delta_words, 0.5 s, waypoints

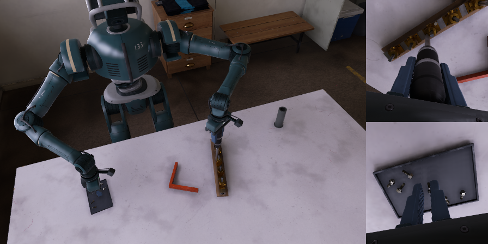R -423 1089 643, 0 100 0, 34 0 -94, 12. L 98 934 800, -2 100 2, -68 1 -73, 33. Base. Camera 1123, -4 72 69, 100 5 0

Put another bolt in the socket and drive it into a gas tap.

R left 1 down 19 near 2 ccw 1 L down 5 tipaway 0 close 33 B500500500
